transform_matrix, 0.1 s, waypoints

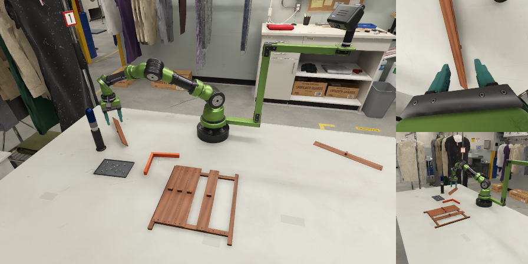R 80 -522 63, 0 0 -100, 66 -75 0, 56. Camera 987 174 691, -80 -21 -56, -24 97 -2
matrix: 0.748 0.663 0.001 0.080 0.663 -0.748 -0.004 -0.522 -0.002 0.004 -1.000 0.063; gripper: 0.056

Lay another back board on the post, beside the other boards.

matrix: 0.740 0.672 0.001 0.079 0.672 -0.740 0.002 -0.517 0.002 -0.001 -1.000 0.043; gripper: 0.050
